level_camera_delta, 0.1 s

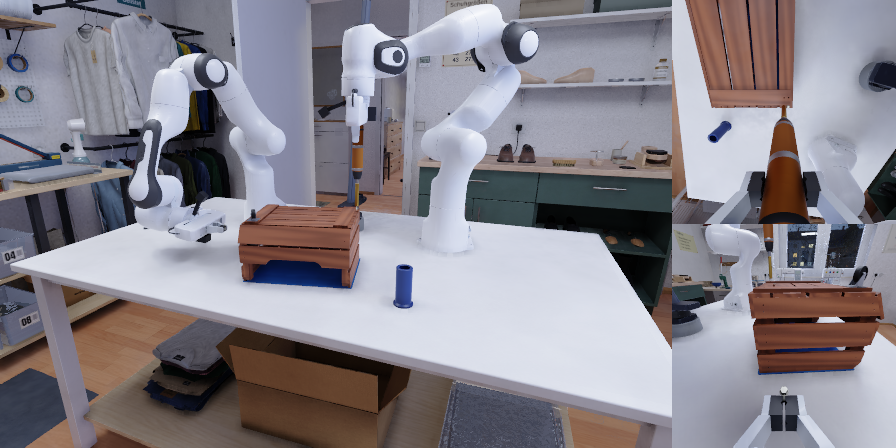R -360 372 1186, 97 12 -22, -22 0 -97, 2. L 57 94 1140, -2 100 0, 17 0 99, 31. Camera 468, 0 29 96, 100 1 0

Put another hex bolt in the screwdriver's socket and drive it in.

R500500500500500500501 L502500498500500501469
